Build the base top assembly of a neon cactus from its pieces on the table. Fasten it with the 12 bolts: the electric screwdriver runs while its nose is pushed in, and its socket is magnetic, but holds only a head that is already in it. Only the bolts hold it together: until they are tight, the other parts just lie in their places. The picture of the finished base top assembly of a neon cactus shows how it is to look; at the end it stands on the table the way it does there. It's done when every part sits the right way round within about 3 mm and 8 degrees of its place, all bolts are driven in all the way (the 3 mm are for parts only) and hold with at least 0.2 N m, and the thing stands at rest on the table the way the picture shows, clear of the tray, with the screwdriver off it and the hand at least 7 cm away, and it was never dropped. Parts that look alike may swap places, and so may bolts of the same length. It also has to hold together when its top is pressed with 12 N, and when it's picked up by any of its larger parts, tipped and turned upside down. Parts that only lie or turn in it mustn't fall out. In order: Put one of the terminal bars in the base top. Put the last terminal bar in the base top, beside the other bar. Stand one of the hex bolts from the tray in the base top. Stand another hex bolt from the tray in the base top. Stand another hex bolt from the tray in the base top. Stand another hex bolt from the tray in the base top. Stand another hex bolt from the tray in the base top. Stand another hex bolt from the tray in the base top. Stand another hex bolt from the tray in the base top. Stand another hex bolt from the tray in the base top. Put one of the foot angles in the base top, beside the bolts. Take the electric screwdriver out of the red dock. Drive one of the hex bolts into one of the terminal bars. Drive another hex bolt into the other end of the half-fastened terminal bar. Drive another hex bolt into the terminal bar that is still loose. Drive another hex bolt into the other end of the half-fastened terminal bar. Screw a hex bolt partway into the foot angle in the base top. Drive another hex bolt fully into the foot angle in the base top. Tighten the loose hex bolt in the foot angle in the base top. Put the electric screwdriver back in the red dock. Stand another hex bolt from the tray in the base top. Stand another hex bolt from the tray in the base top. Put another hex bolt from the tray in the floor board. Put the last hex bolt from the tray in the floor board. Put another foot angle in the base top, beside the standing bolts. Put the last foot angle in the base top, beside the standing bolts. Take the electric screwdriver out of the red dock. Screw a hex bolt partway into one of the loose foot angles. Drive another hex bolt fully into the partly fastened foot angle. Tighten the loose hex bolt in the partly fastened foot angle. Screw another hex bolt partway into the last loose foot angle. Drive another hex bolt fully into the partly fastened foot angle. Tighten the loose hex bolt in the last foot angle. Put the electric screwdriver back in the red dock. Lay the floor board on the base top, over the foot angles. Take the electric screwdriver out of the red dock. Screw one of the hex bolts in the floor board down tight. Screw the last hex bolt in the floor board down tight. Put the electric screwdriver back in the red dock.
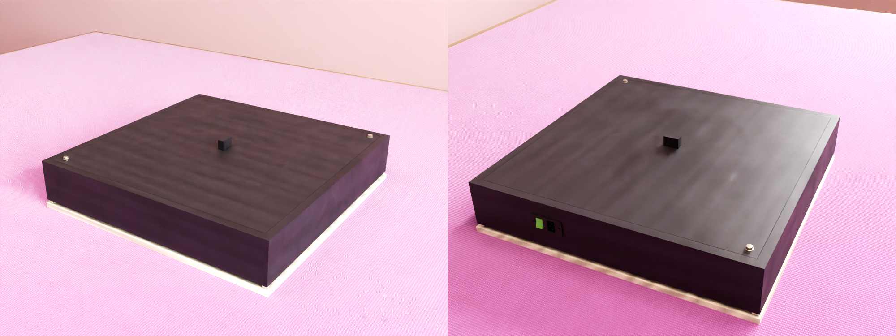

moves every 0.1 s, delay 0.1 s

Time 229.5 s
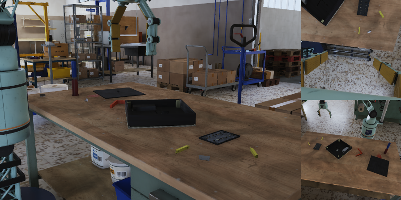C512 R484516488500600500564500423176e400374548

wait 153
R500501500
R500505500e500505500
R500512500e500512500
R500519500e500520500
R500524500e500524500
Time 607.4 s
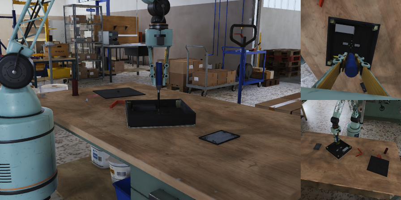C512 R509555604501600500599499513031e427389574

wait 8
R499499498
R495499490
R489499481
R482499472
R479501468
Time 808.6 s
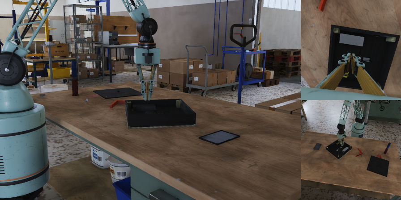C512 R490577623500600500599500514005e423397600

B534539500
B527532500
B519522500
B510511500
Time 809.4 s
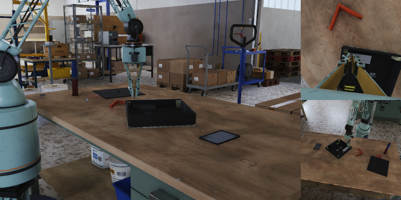C512 R478577638500600500599500514005e411397616

hold
hold
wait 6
R500498502
R499492509
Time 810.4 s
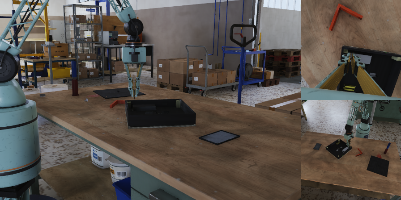C512 R477577639500600500599500514005e411397616

R498488519500501500500
R497492534500503500500
R497499547500504500500
R496503553500503500500
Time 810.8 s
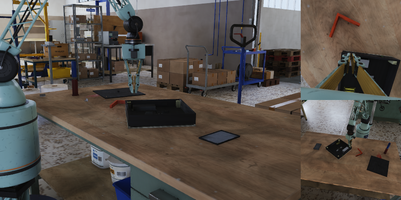C512 R476573652500600499600500510005e408397623

R494503552500503500500
R494504552501504501500
R494504553502504501500
R493503552502503500500
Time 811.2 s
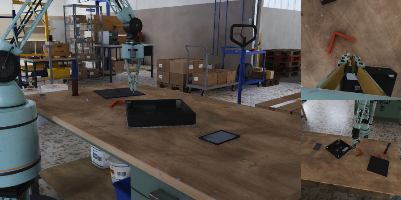C512 R474575675500600498600501505005e408401636

R492503552502503500500
R494504552502504500500
R495504552502504500500
R495505552503503500500
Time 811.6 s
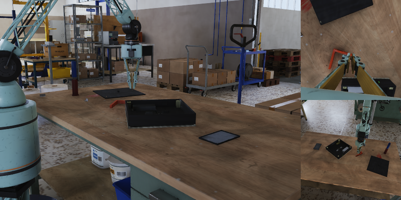C512 R471576697500600497600500499005e407406649

R495505553503503500500
R495507553502504500500
R496506552502504500500
R496505552502503500500
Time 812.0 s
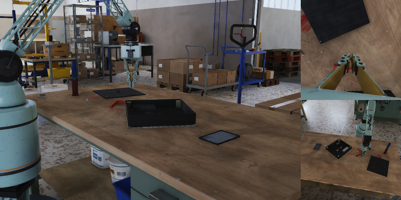C512 R469578720500600498600500493005e407413662

R496503552502503500500
R494505553502504500500
R494506553502504500500
R494506553502503500500
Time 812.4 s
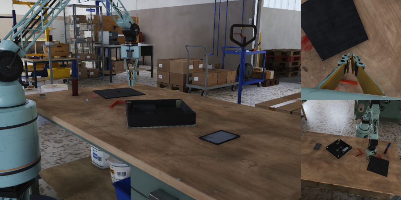C512 R467580743500600498599500488005e406421675

R494505552502503500500
R495505552502503499500
R495506554503504499500
R495507553502504500500
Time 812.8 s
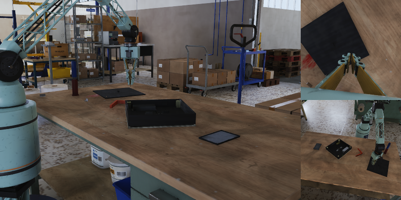C512 R464582766500600498598500482005e405432689

R496506551502503500500
R495506552502503500500
R495505551503504499500
R496506553503504499500
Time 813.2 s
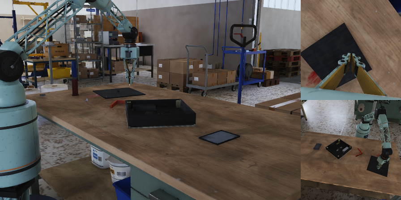C512 R462584788499600498597500477005e405446702

R496505553502503499500
R495507554502503500500
R494509552502503500500
R495511546502503499500
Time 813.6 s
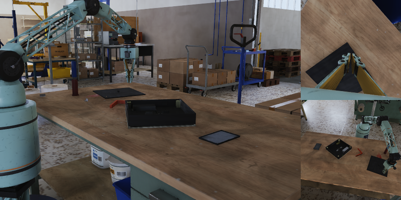C512 R460586811499600498596500472005e404465715

R496512538502503499500
R499514524
R501514512
R501508504
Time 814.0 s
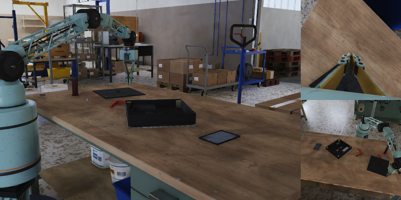C512 R458592822500600498595500469005e403480723

R501503501
hold
R501500500
R500499500501500500500
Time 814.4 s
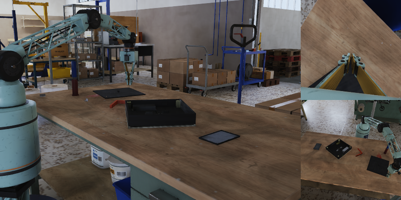C512 R459593822500600499595500470005e403479722

hold
hold
hold
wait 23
R499501499
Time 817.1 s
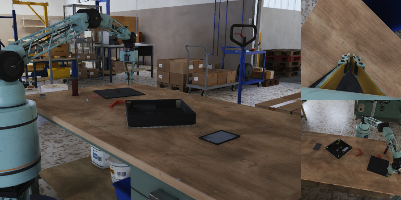C512 R459593822500600500595500470005e403478722

R498503495
R496503492
hold
R499500498
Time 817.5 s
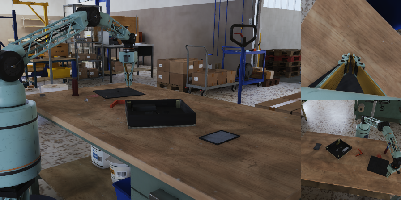C512 R457593820500600500595500470005e403474721

hold
hold
hold
R500501500
R500502500
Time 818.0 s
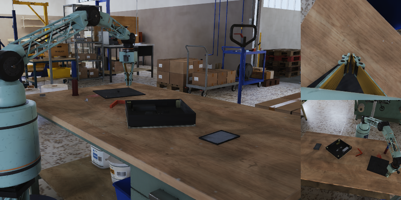C512 R458594820500600500595500470005e403475721

hold
R500501500
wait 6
R500501501
hold
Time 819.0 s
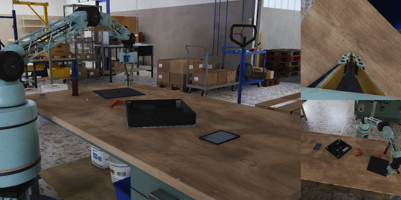C512 R458594820500600500595500470005e403475721

R500501500
hold
hold
hold
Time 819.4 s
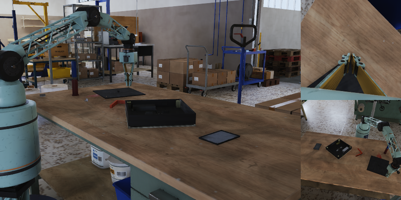C512 R458595820500600500595500470005e403475721

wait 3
R500501500
R500502500
hold
hold
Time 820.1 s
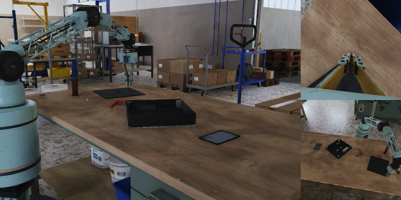C512 R458595820500600500595500470005e403475721

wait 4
R500500500500500500506
hold
hold
hold
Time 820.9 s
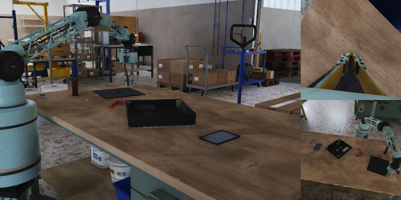C512 R458595820500600500595500470012e403475721

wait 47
R500495500
R500488499500500500534
R497483491500502500500
R491483480500504500500
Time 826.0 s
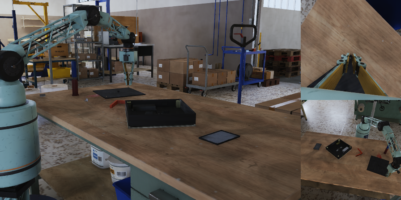C512 R457591819500600500595500468020e402472720

R484486468500505500500
R479492459500507500500
R477497454499508500500
R475498452499508501500
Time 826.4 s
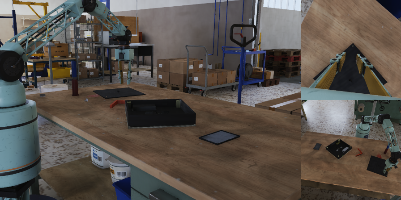C512 R449588802501600501591500459046e397449709

R475498452498508501500
R476498451498508501500
R476498452498508502500
R476498451498508502500
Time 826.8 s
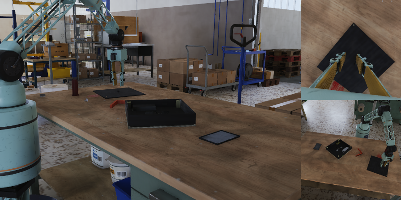C512 R438587781501600502586500448046e391431697

R475499451497508501500
R474499450497509501500
R475500451497509502500
R476500451498508502500
